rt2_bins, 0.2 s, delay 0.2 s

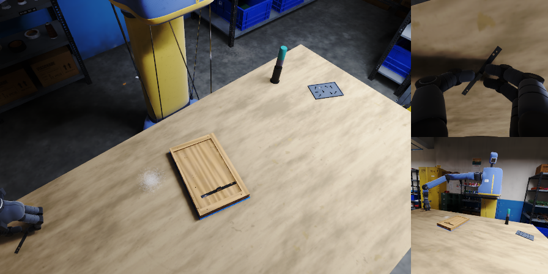R 498 -933 13, 0 0 -100, 27 96 0, 17, tips 0 -21 159, 15 19 160, -15 19 160. Base. Camera 1113 -638 954, -47 37 -80, 61 79 1

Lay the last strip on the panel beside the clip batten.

0 128 128 125 128 128 128 227 128 128 128 128 128 128 128 128 128 128 128 128
